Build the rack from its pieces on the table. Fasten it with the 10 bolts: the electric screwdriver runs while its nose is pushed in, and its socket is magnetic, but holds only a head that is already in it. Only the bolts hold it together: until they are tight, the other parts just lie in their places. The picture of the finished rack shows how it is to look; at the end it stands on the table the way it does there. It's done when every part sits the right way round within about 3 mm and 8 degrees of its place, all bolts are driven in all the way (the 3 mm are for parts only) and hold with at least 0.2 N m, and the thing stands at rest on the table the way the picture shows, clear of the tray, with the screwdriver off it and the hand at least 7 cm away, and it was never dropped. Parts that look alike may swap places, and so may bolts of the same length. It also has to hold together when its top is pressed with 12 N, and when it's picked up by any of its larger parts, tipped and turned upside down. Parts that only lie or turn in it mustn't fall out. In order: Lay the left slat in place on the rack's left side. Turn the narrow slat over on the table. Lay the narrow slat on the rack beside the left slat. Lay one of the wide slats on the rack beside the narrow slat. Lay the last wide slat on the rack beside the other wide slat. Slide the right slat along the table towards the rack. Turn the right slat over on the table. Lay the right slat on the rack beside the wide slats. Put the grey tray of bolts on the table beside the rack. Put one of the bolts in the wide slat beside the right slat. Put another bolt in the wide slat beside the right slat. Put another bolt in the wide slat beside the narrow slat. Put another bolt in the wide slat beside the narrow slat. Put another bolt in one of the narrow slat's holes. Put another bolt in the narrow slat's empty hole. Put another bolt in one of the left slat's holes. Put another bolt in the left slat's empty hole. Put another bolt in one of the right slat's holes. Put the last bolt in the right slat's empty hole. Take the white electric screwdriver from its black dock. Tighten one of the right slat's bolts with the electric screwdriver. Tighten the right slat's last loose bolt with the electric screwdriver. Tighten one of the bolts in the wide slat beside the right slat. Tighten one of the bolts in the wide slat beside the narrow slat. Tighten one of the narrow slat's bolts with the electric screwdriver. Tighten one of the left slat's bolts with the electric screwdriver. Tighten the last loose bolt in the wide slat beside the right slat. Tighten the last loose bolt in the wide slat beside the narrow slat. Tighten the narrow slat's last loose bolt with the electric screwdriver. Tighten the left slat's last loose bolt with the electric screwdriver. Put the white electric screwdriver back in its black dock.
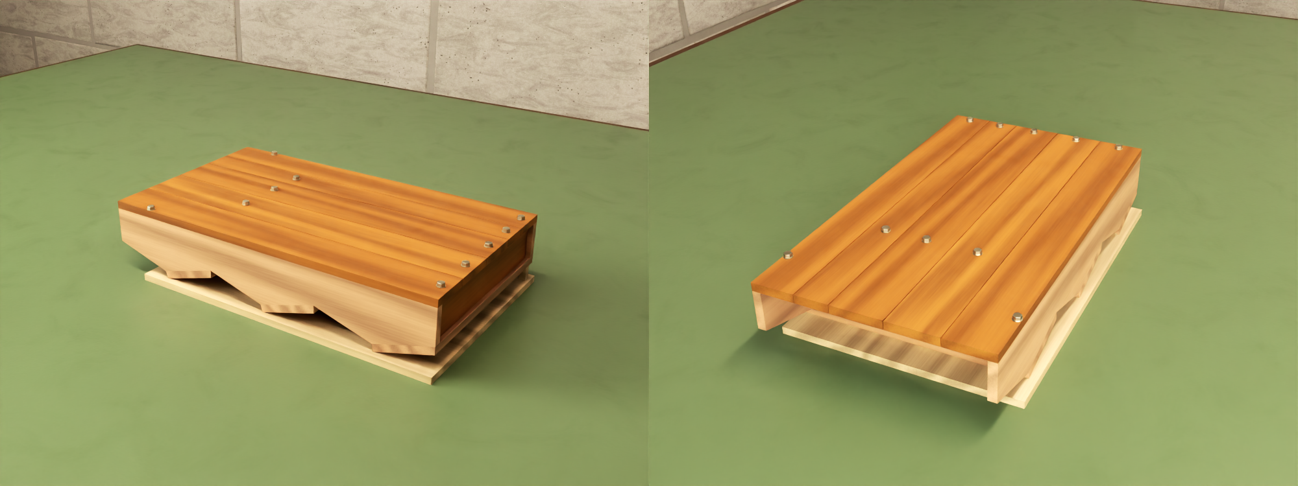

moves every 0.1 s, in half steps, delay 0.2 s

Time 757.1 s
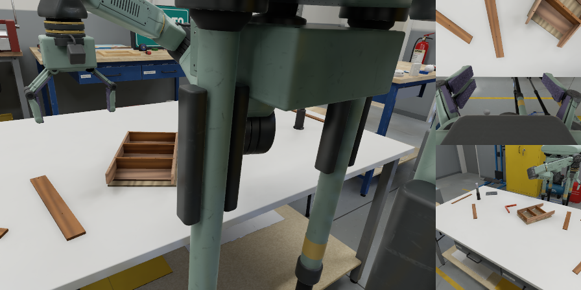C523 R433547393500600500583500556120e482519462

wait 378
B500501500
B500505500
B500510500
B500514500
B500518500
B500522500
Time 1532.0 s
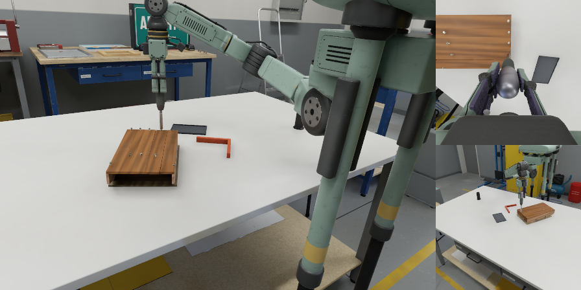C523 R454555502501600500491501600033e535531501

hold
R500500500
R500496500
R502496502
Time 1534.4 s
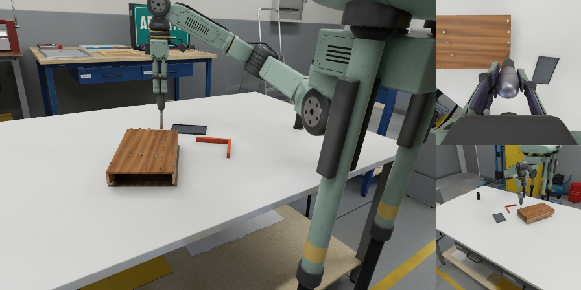C523 R455555503500600499491501600033e537532501

hold
hold
hold
hold
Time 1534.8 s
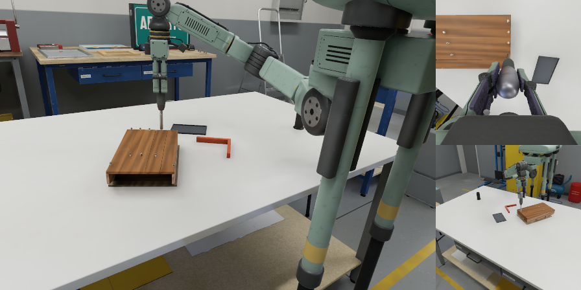C523 R455555503500600499491501600033e537532501

hold
hold
hold
hold
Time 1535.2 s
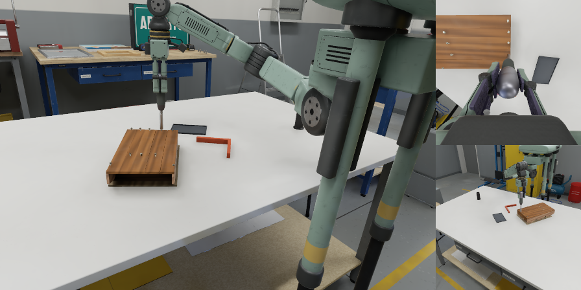C523 R455555503500600499491501600033e537532501

hold
hold
hold
hold
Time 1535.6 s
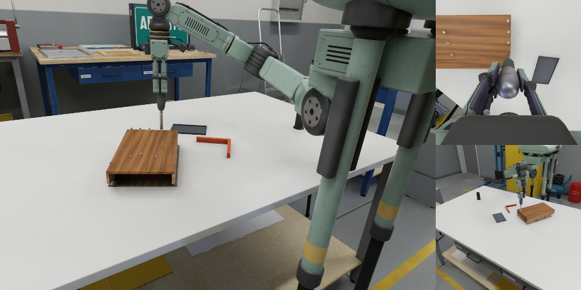C523 R455555503500600499491501600033e537532501

hold
hold
hold
hold
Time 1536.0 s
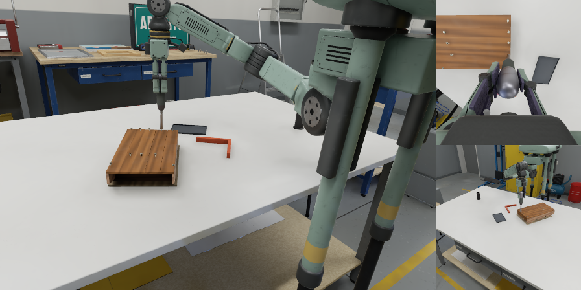C523 R455555503500600499491501600033e537532501

hold
hold
hold
hold
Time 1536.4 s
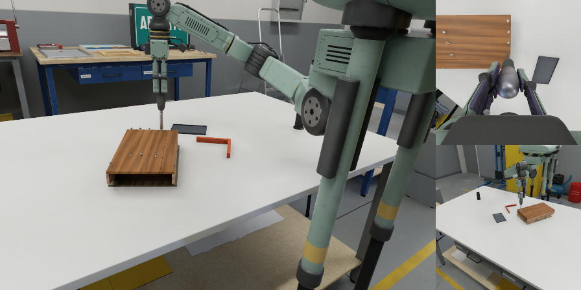C523 R455555503500600499491501600033e537532501

R500504500
R500506500
R500508500
hold
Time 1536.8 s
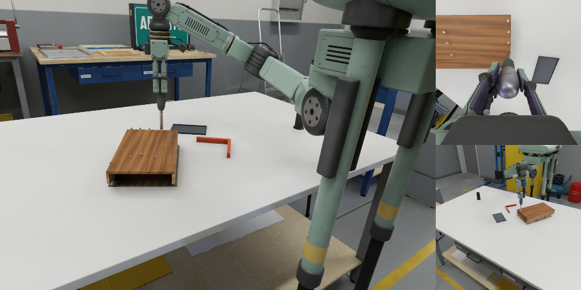C523 R455555502500600499491500600033e537532501

R500508502
hold
hold
hold
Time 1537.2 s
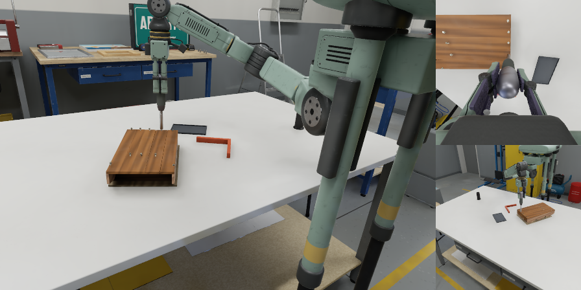C523 R455556502500600499491501600033e537533501

hold
hold
R500508500
hold
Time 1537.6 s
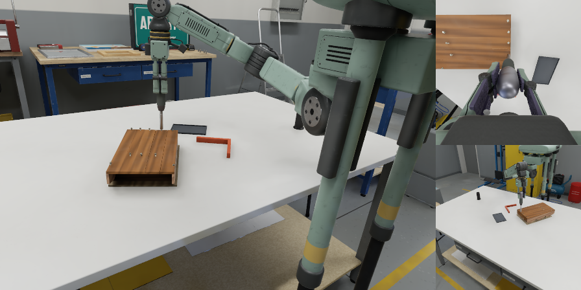C523 R455556503500600499491501600033e537533501

hold
hold
hold
R500508502
